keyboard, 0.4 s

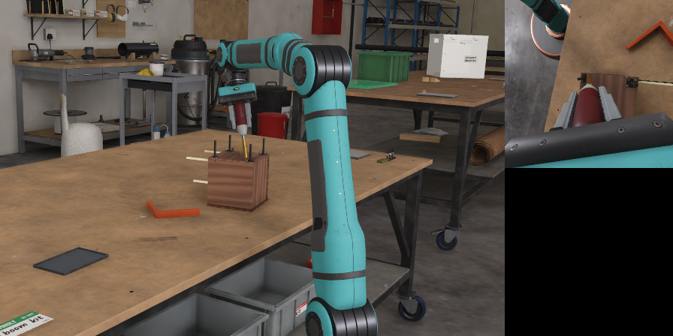R -22 298 1994, 16 92 -36, -98 19 6, 35. Base. Camera 555, 1 21 98, 100 -3 0

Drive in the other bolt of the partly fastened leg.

> d4 r17 s6 i10 j4 x35
